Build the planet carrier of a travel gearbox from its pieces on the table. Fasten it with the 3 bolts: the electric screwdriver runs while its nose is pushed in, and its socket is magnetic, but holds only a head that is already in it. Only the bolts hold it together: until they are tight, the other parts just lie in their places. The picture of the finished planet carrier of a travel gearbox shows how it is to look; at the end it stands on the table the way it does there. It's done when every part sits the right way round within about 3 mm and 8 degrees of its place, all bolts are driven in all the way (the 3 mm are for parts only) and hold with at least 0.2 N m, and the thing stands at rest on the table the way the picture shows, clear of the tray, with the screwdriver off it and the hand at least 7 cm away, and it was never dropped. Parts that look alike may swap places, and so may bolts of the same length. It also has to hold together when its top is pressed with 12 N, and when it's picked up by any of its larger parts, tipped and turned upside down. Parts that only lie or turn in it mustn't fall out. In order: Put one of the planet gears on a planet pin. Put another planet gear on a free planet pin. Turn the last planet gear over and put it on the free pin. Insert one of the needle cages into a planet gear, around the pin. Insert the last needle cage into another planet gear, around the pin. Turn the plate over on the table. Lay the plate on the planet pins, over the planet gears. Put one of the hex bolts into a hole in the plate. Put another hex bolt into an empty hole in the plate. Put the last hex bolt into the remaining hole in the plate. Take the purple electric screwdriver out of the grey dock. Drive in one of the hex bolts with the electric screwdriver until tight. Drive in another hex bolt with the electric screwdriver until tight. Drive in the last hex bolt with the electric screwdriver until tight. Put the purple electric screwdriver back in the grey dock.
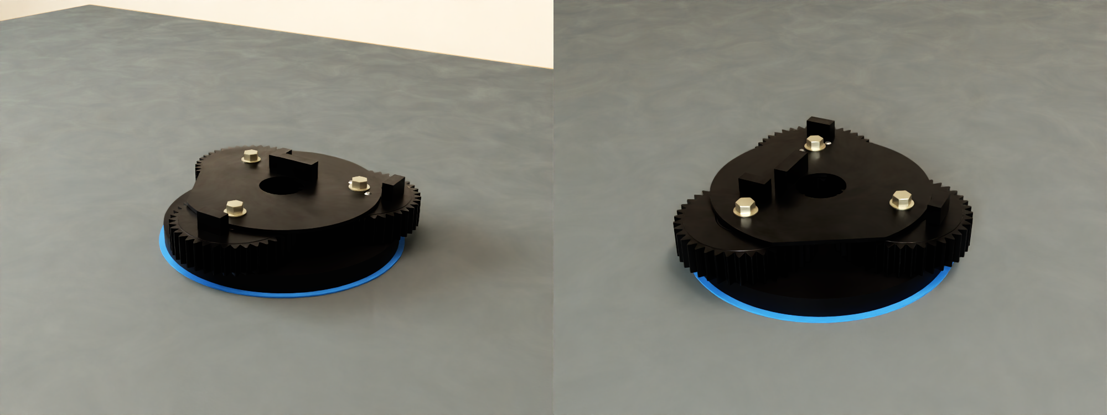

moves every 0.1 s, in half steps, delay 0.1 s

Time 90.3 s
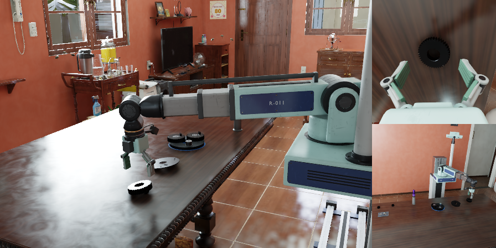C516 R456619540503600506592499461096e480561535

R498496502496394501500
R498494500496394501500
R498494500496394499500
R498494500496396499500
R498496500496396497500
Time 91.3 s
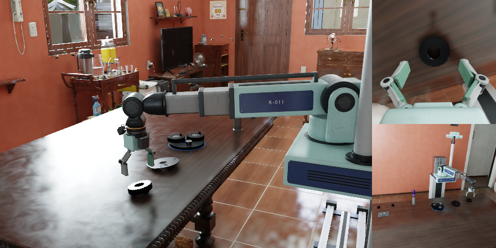C516 R455618540500600502563498578096e482560538

R500532498498458498500
R500526498
hold
hold
hold
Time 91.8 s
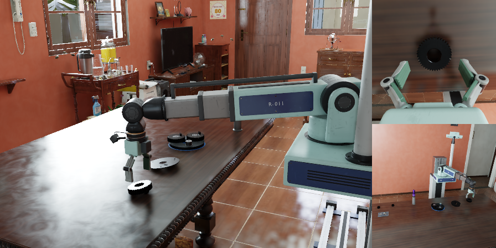C516 R456623540501600501543498590096e481564538

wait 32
R500500500500500502500
R500502500503500506500
R498506502506500513500
R498508502510500519500
R498510502513500526500
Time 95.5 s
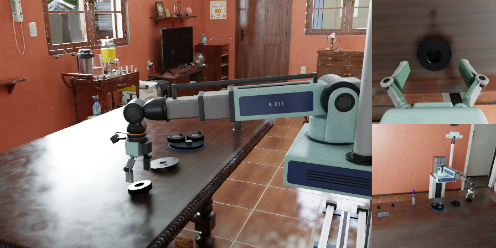C516 R455624540498600503543499590096e484565537

R498510502514500530500
R500510500516500532500
R500510500516500532500
R500510500516502532500
R500508502516502532500
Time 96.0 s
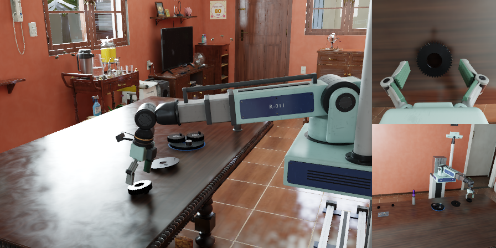C516 R455626540477596513543498590096e495568533

R502508502514502530500
R502508500514500530500
R500510500514500530500
R498508500514500530500
R500510500514500530500
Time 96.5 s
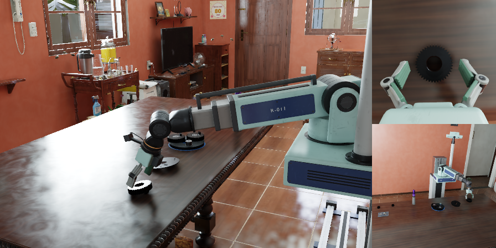C516 R455627540460589521544499590096e505573529

R498508500516500530500
R500510498516500530500
R500512500516500530500
R500514500514500528500
R500522498511500522500
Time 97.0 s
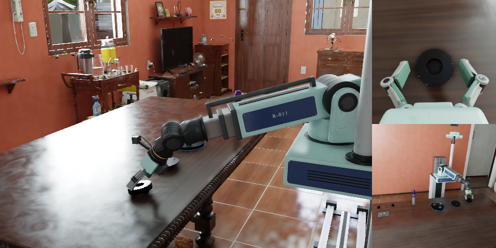C516 R455629540443577530545498589096e513580525

R500530498506500515500
R500528498
R500520500
hold
R500504500500500500474
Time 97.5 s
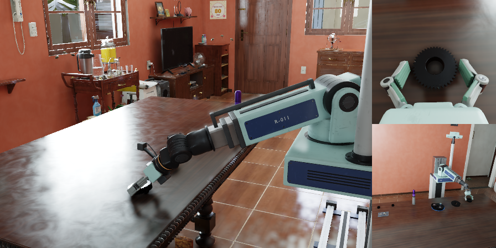C516 R455634540437571532545499590096e516586524

hold
hold
hold
hold
hold
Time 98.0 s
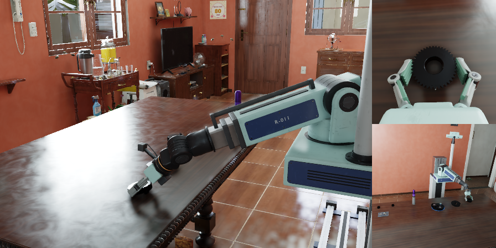C516 R455634540437571533545498589083e516586524

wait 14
R500490498495500491500
R502476498490500481500
R511458506482510467500
R524436515475522456500
R541430528468538451500
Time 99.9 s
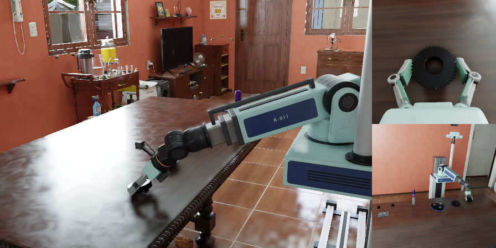C516 R456631541446579530547498588083e511578526

R554428537464554451500
R566434547460564454500
R574442552457572456500
R578456555453574460500
R577470556448574463500
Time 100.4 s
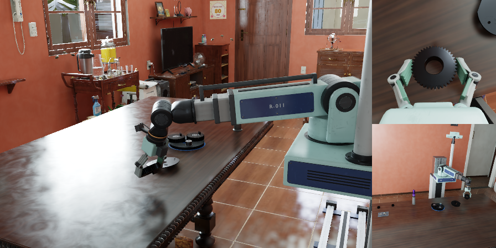C516 R468618550486597518579500562083e502561538

R575486556444572468500
R573500556439570472500
R572516554434568477500
R570528553432566481500
R564534549433564487500
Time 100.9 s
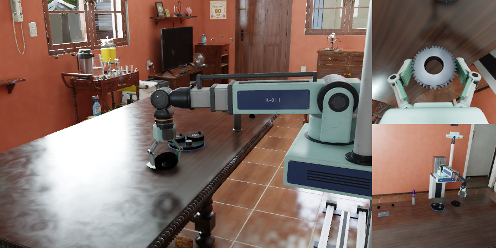C516 R481620560504598480598500520083e504562564

R559534546436560494500
R548530536446550499500
R539528529458538501500
R524526517474524501500
R513524510486514500500
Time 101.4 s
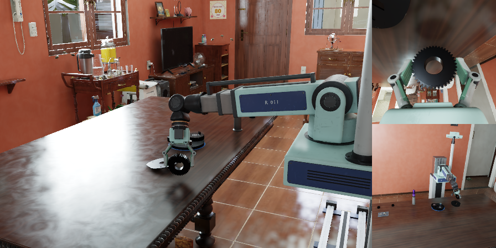C516 R491626567494585448599499489083e516573584

R505516505
hold
R502502502
hold
hold
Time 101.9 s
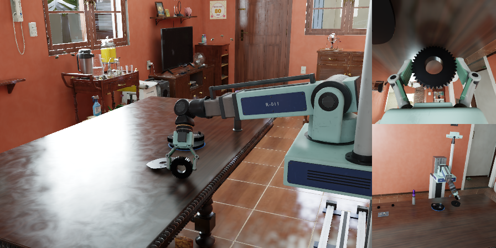C516 R491628568493583445599500486083e517576586

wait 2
R500504500500500500514
R500504498500500500508
hold
R500502498
R500500500504500499500
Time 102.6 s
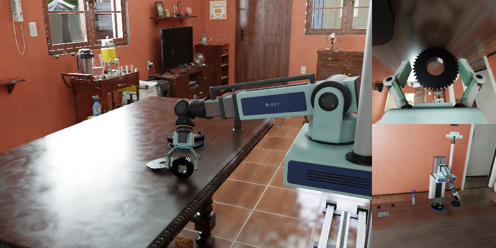C516 R491629567492583445599500486091e517576586

R500500502516500498500
R500498502533500494500
R502500502554500491500
R502500500572500487500
R502500500586500487500
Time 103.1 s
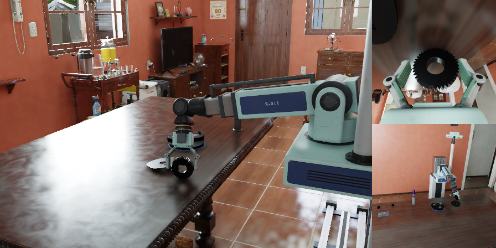C516 R491629568496594465599499486092e516571576

R500498502595500486500
R499496504599500487500
R497496504601500487500
R497498504601500487500
R498498502601498485500
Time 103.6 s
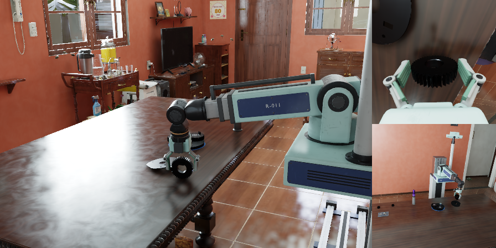C516 R491629568506596527599499485092e514570548

R498498500601498485500
R496496499599498485500
R496496499595498486500
R496496499586498489500
R496496497570500491500
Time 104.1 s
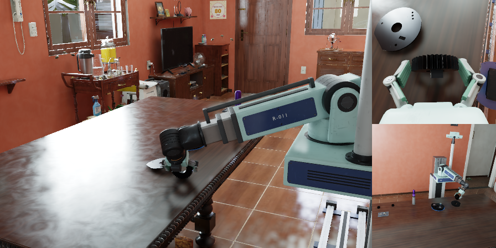C516 R491629568513561578599499485092e509587524

R496496497551500495500
R498498498531500496500
hold
hold
hold
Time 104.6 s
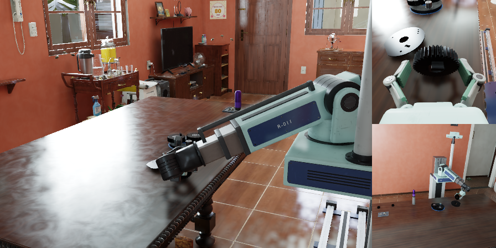C516 R491628568514541590599500485092e507596519

hold
hold
hold
hold
hold
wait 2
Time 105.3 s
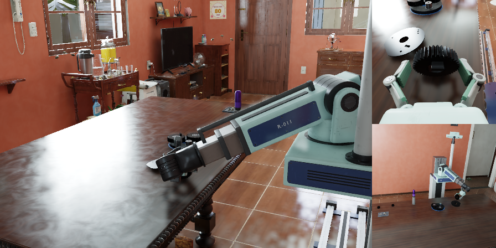C516 R491628568514541590599500485092e507596519

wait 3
R500498498502500500500
R503498496504502499478
hold
R503498496
hold
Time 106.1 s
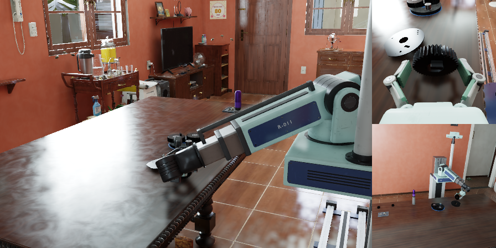C516 R491628567515539591599499484083e507597518

hold
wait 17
R500500500498500502500
R498490500488500502500
R498478500475500505500
R498464500461500507500
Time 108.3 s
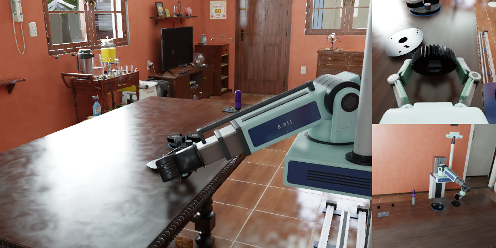C516 R491628567515542589599499484084e507594519

R502452498450500510500
R502444500444504511500
R503444506440510512500
R504448519440524514500
R506456535441538517500
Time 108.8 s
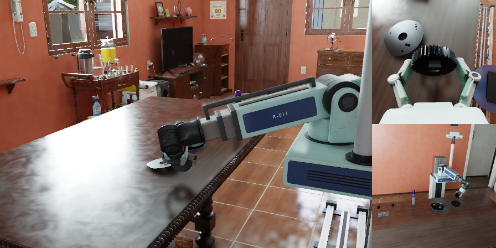C516 R491619568514571569598499481084e509572530

R507468553447556519500
R507478569455570520500
R507488582463580521500
R508496590469588522500
R508500594475592523500
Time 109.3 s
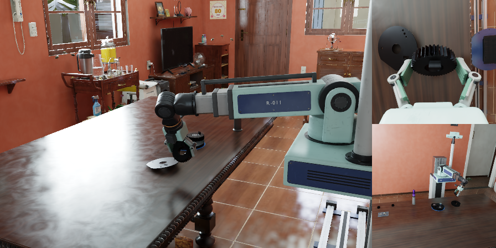C516 R493615579523591535583500444084e504561556

R510502596479596525500
R510502596482596528500
R510500596484596530500
R507498598490596533500
R503498601494596533500
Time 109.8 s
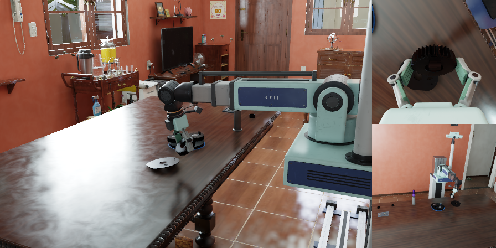C516 R495616598519598507534500406084e507559584

R503498603498596534500
R501500603502596534500
R502502605506596535500
R504502605512596534500
R506500606516596532500
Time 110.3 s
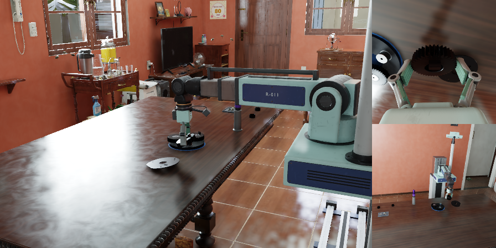C516 R495617619495600502465500406084e517559602

R508498606518596531500
R508500606523596527500
R508502606525594523500
R505506601528590520500
R506510594528584516500
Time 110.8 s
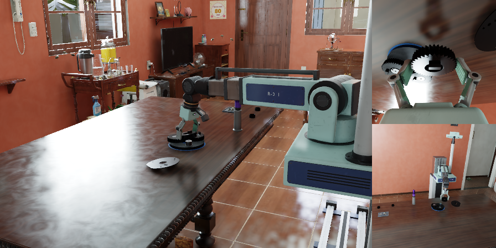C516 R497618637484597520420500440084e523561609

R505518573523568513500
R504524549517548508500
R503520527512528504500
R502512512
hold
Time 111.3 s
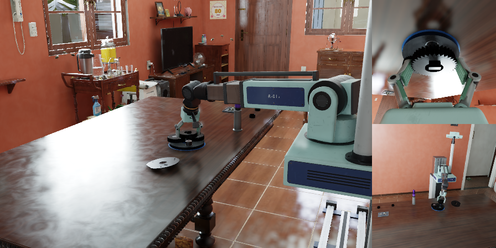C516 R498622649489592537404499473084e521567611

hold
hold
hold
R500496498500500502500
hold
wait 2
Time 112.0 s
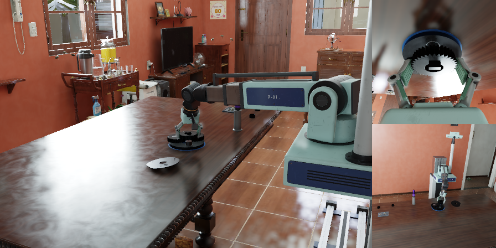C516 R498623649489592538403499474084e522567611

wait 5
R500498500
R500504498
R502508498
R502512498
R504512499
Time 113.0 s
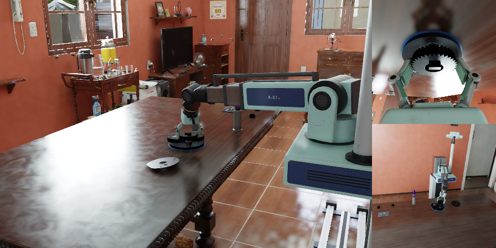C516 R498624649489592538403499474084e522568611

R502512498
R502512498
R500512498
R500514498
R500514498
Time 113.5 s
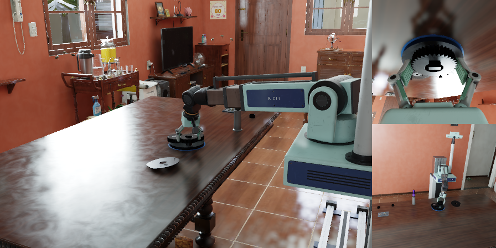C516 R498627649489592538403499474084e522571611

R502512498
R502510500
R502510502
R502512502
R500512500
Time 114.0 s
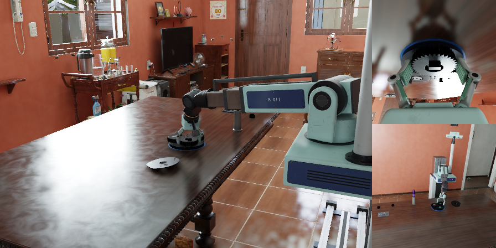C516 R498630649489592538403499474084e522574611

R500508498
R501504496
hold
R501498494
R501498496
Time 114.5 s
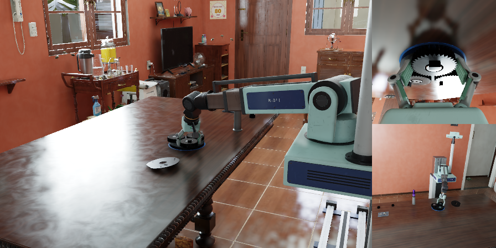C516 R498632649488592538403499474084e522575611

R500498498
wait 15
R500502500498500500514
hold
hold
hold
hold
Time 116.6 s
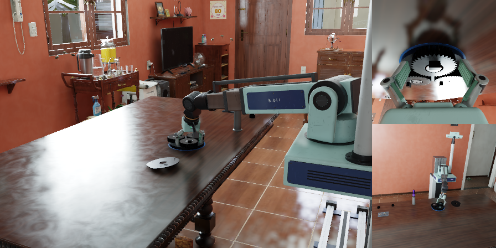C516 R498632649489592538403498474096e522575611

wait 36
R500492500
R500476502
R500454502498500498500
R500434502494500497500
R502412502488500496500
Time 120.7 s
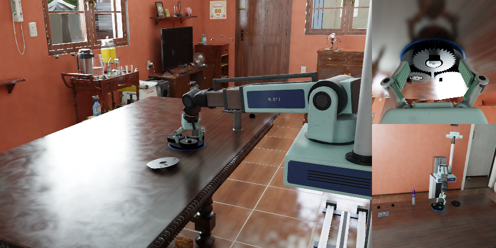C516 R498627649489592537403499474096e522570612

R504394501480500495500
R506382499475500493500
R504376497471500492500
R503374494469500490500
R504372497469500490500
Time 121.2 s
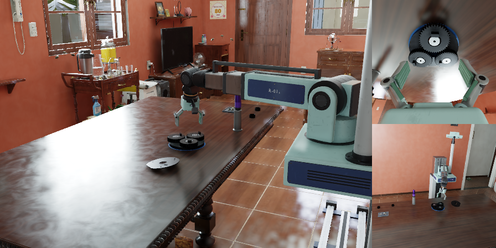C516 R499605649493597523403499475096e520550619

R504376497469500490500
R504382497471500492500
R502398498475500493500
R500420498480500495500
R498446500486500496500
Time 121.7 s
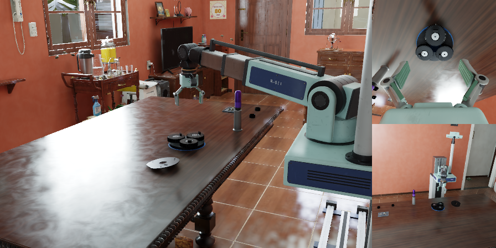C516 R500583648498600504403499475096e517531628

hold
hold
R500496500
hold
hold
hold
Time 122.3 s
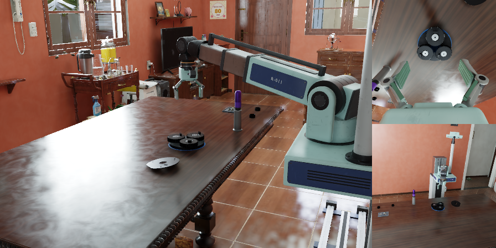C516 R499580648499600502403500475096e516528630

hold
B500496500
B500489500
B500480500
B500472500
B500465500
R500500500498500500500 B500458500
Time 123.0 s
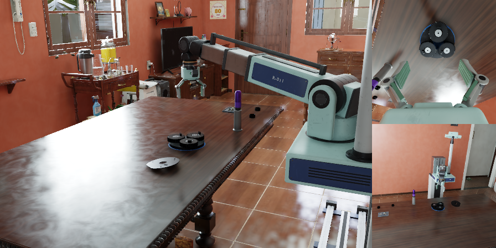C516 R503580656499600502403500475096e520528640

B500451500
B500445500
B500440500
B500436500
B500432500
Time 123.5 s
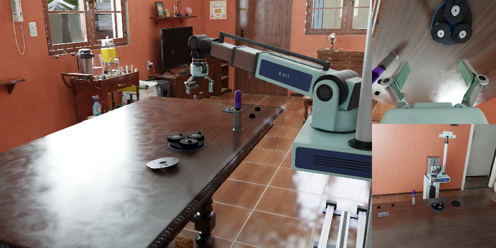C516 R515580681499600501403500475096e532528666

B500428500
B499426500
B499425500
B500426500
B501426500
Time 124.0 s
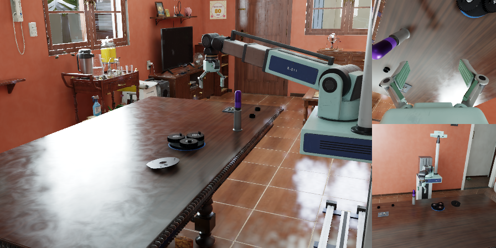C516 R531580715499600501403500475096e549528701

B500427500
B499430500
B500434500
B500438500
B500442500
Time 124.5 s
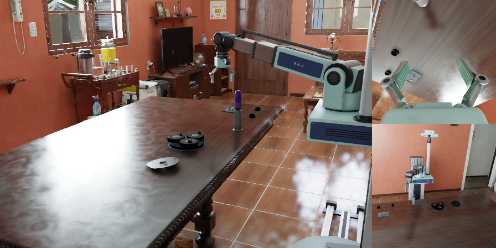C516 R548580751499600501403500475096e564528733

B500448500
B500455500
B500462500
B500469500
B500476500
